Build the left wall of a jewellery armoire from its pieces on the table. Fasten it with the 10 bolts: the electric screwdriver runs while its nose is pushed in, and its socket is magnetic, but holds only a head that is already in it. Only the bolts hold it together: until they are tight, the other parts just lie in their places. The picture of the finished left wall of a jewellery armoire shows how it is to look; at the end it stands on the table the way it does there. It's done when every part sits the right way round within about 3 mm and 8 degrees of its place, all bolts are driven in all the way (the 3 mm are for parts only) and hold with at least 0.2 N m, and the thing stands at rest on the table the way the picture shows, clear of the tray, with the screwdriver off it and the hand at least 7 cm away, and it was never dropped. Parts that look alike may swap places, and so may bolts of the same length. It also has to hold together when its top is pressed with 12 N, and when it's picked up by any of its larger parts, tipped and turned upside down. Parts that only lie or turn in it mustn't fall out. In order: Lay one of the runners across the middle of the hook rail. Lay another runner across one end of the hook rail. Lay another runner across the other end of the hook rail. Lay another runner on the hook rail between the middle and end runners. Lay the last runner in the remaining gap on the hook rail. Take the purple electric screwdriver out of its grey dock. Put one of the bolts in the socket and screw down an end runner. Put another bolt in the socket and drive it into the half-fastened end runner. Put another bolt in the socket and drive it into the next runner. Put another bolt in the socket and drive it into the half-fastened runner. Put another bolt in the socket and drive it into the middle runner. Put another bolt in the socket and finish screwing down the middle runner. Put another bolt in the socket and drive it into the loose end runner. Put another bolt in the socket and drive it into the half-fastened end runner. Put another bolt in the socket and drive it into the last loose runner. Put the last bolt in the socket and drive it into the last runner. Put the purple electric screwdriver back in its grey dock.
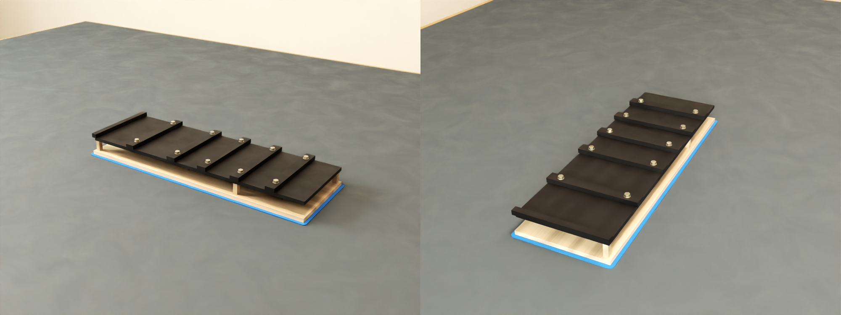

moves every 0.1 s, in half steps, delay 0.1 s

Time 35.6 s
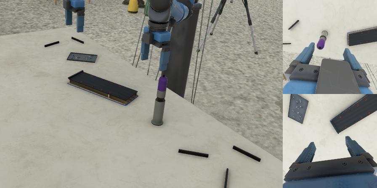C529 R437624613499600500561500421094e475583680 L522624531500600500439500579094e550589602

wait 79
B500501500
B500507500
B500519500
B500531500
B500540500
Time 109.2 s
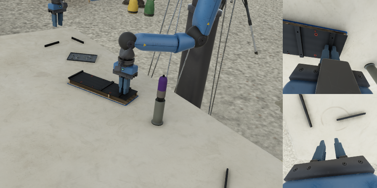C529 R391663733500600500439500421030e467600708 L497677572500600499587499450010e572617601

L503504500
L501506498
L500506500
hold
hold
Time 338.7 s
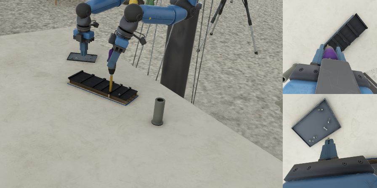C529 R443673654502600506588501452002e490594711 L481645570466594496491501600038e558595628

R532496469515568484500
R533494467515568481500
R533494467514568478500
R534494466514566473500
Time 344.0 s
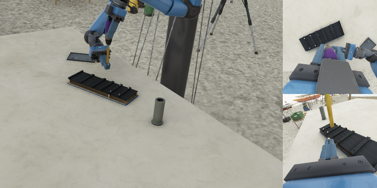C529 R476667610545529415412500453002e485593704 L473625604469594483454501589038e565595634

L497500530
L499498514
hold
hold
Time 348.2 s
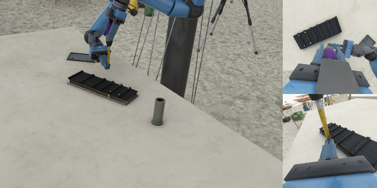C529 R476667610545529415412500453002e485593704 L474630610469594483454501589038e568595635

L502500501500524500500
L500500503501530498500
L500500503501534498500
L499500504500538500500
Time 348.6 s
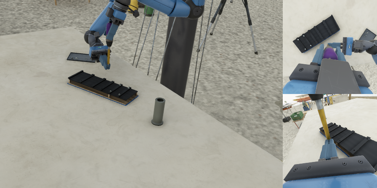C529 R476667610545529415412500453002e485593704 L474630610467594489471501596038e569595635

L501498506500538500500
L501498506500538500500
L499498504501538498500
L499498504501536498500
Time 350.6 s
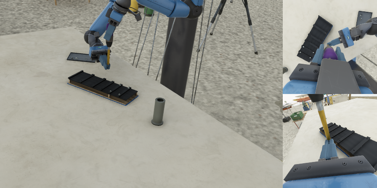C529 R476667610545529415412500453002e485593704 L474631611466594503512501599038e567595635

hold
hold
hold
R496496512
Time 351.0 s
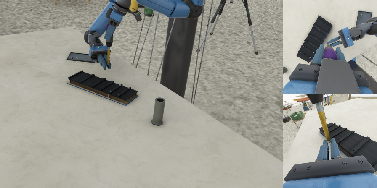C529 R476667610545529415412500453012e485593704 L474631611466594503512501599038e567595635

R487490530502500501497
R482490547508486506500
R483494555520466513500
R484502553528454522500 L503500492500496500500
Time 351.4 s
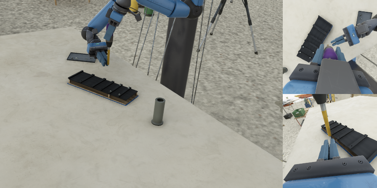C529 R473665618550534420415499447007e487594708 L474631611466594503512501599038e567595635

R487510546534446529500 L507506478500490500500
R485512539533444533500 L512514459500484500500
R483510538529442538500 L517518442500478500500
R482508539525442540500 L520518442500478500500
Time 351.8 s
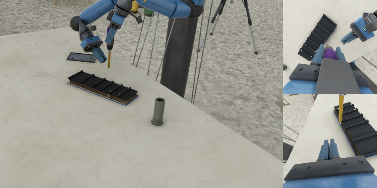C529 R469667628564562454442499418007e482593705 L476633605466594500503500600038e568595635

R482508539519442540500 L519516449499482502500
R482506537515442542500 L518514461500490500500
R479504534511442544500 L514512468500496500500
R474506533504442544500 L509508479
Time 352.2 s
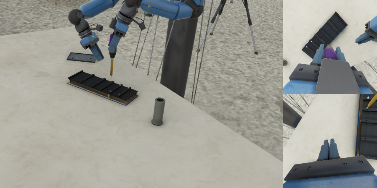C529 R465669636552585490482500402007e481592700 L479637594466594497492500600038e568595636

R473506532500440543500 L503502492498498499500
R474506530497440540500
R475504529492438537500
R476504527488438531500
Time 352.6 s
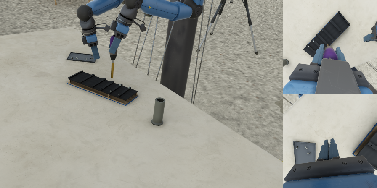C529 R459670642523597506528500404007e487593703 L480638592466594496491501600038e567595636

R476504527485436529500
R476504524483434525500
R477506523484434521500
R478506521482434517500
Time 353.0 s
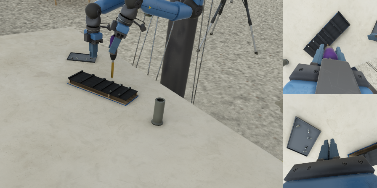C529 R454670648501600500570500429007e493595713 L480638593466594496491501600038e567595636

R480504522480432513500
R482504524483430509500
R484506528485430506500
R485508529488430503500
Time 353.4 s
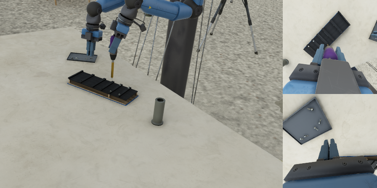C529 R450672652495599488594500467007e499595722 L480638592466594496491501600038e567595636

R484506531487430500500
R484506528487430500500
R485510526488434499500
R490518520493450499500
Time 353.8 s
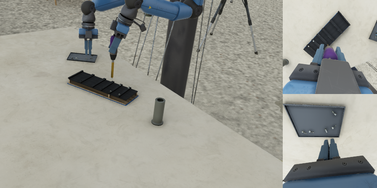C529 R446674660506597477597500525007e502595723 L480638593466594496491501600038e567595636

R496530512496472499500
R499528507498488499500
hold
hold
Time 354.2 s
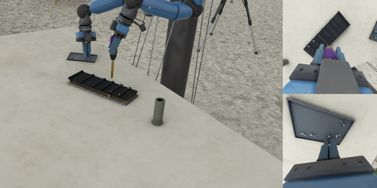C529 R445679662512596475590500543007e499595720 L480638592466594496491501600038e567595636

hold
hold
hold
hold
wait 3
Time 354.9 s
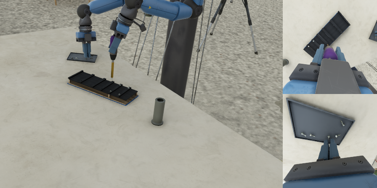C529 R445679662511596476590500543007e499595720 L480638592466594496491501600038e567595636

hold
hold
hold
hold
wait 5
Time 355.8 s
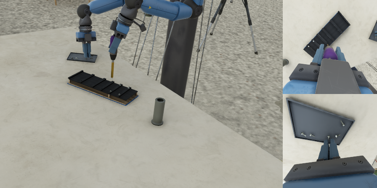C529 R445679662511596476590500543007e499595720 L480638592466594496491501600038e567595636

hold
hold
hold
hold
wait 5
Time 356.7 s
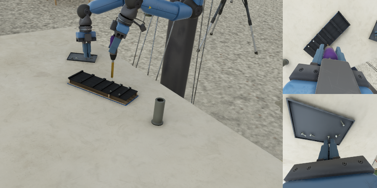C529 R445679662511596476590500543007e499595720 L480638592466594496491501600038e567595636

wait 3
L501502498
L501508498
L500508500
L500508500
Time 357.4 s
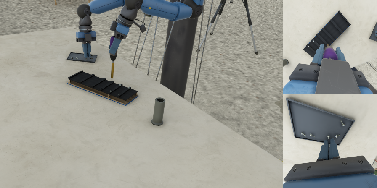C529 R445679662511596476590500543007e499595720 L480639592466594496491501600038e567595636

L500506500
L500506500
hold
L501500498
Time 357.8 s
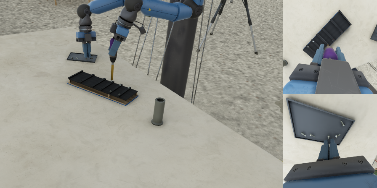C529 R445679662511596476590500543007e499595720 L480641592466594496491501600038e567595636

L500500500
hold
L498500499
L500500497
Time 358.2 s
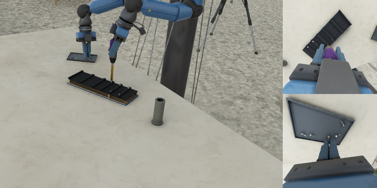C529 R445679662511596476590500543007e499595720 L480642592466594496491501600038e567595636

L501500498
L500500500
L500502500
hold
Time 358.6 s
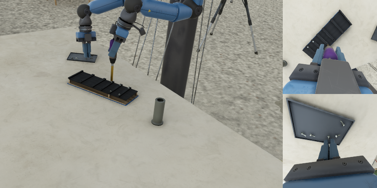C529 R445679662511596476590500543007e499595720 L480642592466594496491500600038e567595636

L500500500
L502500501
L502500501
hold
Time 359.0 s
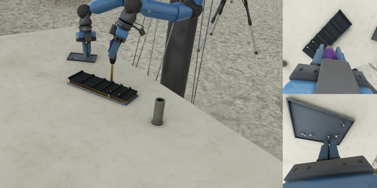C529 R445679662511596476590500543007e499595720 L480643592466594496491501600038e567595636

R500500500
L500502500
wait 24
R500500500502502501500
R498502499502508501500 L502504501
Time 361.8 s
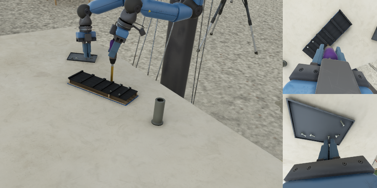C529 R445679662511596476590500543007e499595720 L480643592466594496491501600038e567595636

R498504499502512501500 L503506500
R498504499502512501500 L503508500
R498502499504512501500 L500510500
R498502499504512501500 L499512502
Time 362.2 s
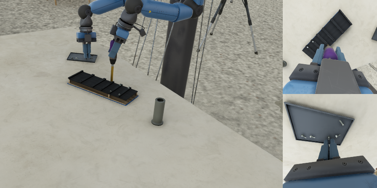C529 R445679662508597476594501535007e499595721 L480643592466594496491501600038e568595637

R498502496502514501500 L499512502
R497502498502514501500 L498512499
R497502500503512500500 L500514497
R498504499503510500500 L501516498
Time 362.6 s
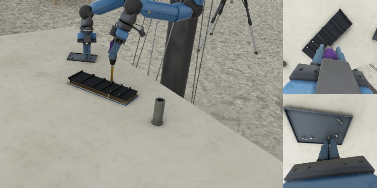C529 R445680662505597478597501526007e500595721 L480644592466594496491501600038e567595636

R498508499502508501500 L503516500
R498514499 L500516500
R498512499
hold
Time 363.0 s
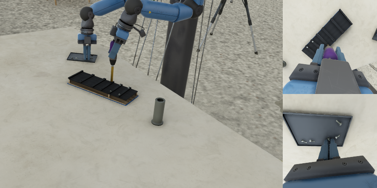C529 R445682662504598478598501521007e500595721 L480644592466594496491501600038e568595636

hold
hold
hold
hold
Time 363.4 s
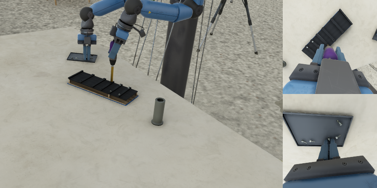C529 R444682662504598478598501521007e499595721 L480644592466594496491501600038e567595636

hold
hold
R500502497500500500493
hold
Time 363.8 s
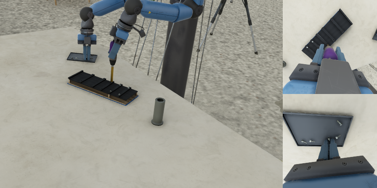C529 R444682662504598478598501521007e499595721 L480644592466594496491501600038e567595636

hold
R498502499
hold
R498488499501502498500
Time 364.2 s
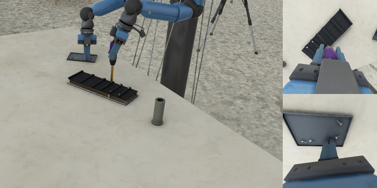C529 R445682662504598478598501521002e499595721 L480645592466594496491501600038e567595636

R500466497503506500500
R503460490504522501500
R509468479509546502500
R515478471513564500500
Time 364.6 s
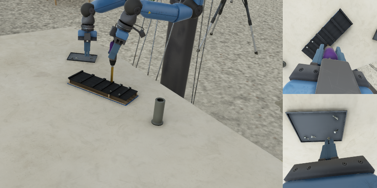C529 R445676661502598480599501513002e501595722 L480645592466594496491501600038e567595636

R516486469512570497500
R516492469514570495500
R521494473516570492500
R522494472517570488500
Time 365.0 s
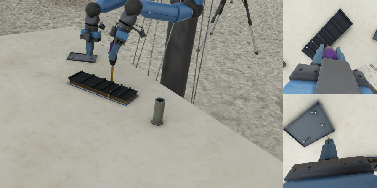C529 R449673654495600492591501458002e499595721 L480645592466594496491501600038e568595636

R522496472518568483500
R523494470517568481500
R526494470517566478500
R528494471515564474500
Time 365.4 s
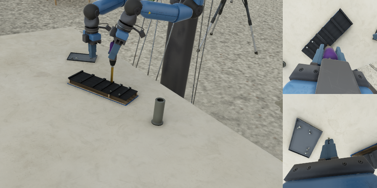C529 R454671648507600505557500418002e492595712 L480645592466594496491501600038e568595636

R528492471512564471500
R526492470510564467500
R524494466505562464500
R524494466501560463500
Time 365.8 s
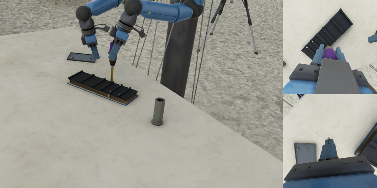C529 R460670642529596506518500402002e486593703 L480645592466594496490501599038e568595636

R525494464498560460500
R524494463492560458500
R522494462488558460500
R522494459483558464500
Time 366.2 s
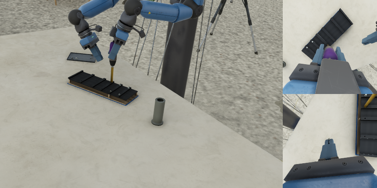C529 R466669633556580481467500405002e481592700 L480645592466594496491501600038e568595636

R520492458479558466500
R517490458473558466500
R513490457470558470500
R514492453471554475500
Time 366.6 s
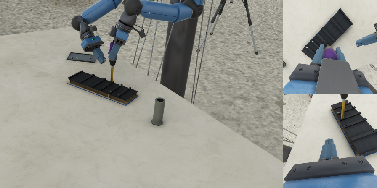C529 R470667624558558443430500428002e484593705 L480645592466594496491501600038e568595636

R519496446472548481500
R519502449480534487500
R519506456489518494500
R513504470
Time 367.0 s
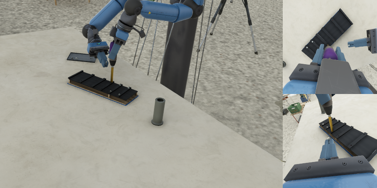C529 R474666613544539419412501453002e488594709 L480645592466594496491501600038e568595636

hold
hold
hold
hold
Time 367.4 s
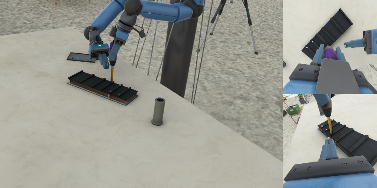C529 R475667611543538418411500454002e488594707 L480645592466594496491501600038e568595636

hold
L500512500
L500516500
hold
L500518500
hold
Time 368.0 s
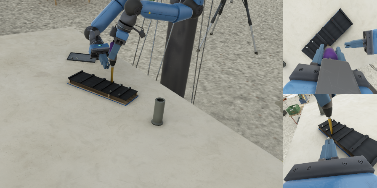C529 R475667611543539418411500454002e488594707 L480645592466594496491501600038e567595636

L500504500
L499472502
L498452503
L498464503
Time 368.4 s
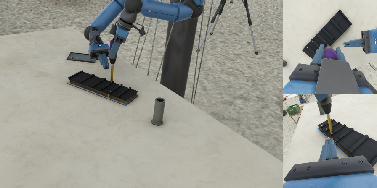C529 R475667611543539418411500454002e488594707 L480641592466594496491501600038e568595636

hold
hold
hold
hold
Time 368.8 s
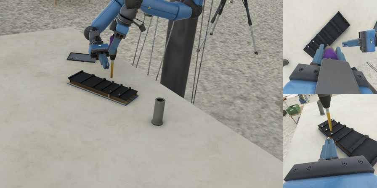C529 R475667611543539418411500454002e488594707 L480639593466594496491501600038e567595636

hold
hold
hold
L500494503500498500500
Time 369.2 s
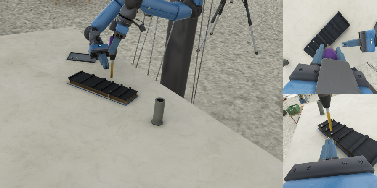C529 R475667611543539418411500454002e488594707 L480639592466594496491501600038e567595636

L497482510500486500500
L494466518500472500500
L486448532500460500500
L479440544500454503500
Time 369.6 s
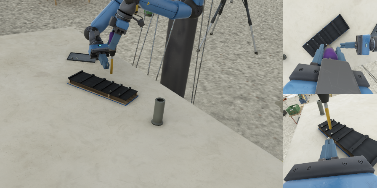C529 R475667611543539418411500454002e488594707 L479634595467594491476501597038e568595636

L479454550502464501500
L482476549500480500500
L484492543500490500500
L487498536
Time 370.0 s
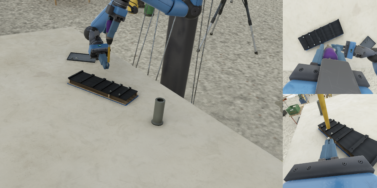C529 R475667611543539418411500454002e488594707 L474625606469594483454501589038e566595634

L491500521
hold
hold
hold
hold
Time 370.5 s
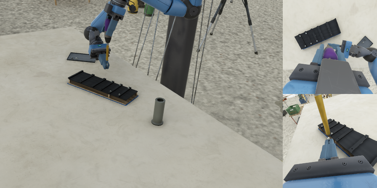C529 R475667611543539418411500454002e488594707 L472626609470594483454501589038e565595634

L502498501
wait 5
L502506501
L503512502
L505514504
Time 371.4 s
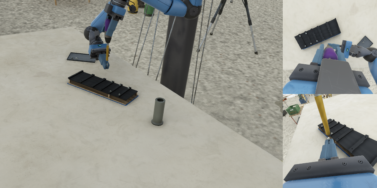C529 R475667611543539418411500454002e488594707 L473626609470594483454501589038e565595634

L503512502
L502510501
L500506500
L500502500
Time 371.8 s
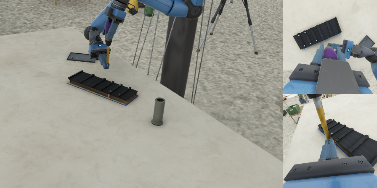C529 R475667611543539418411500454002e488594707 L473630610470594483454501589038e567595634

L502500501
L503500500
hold
hold
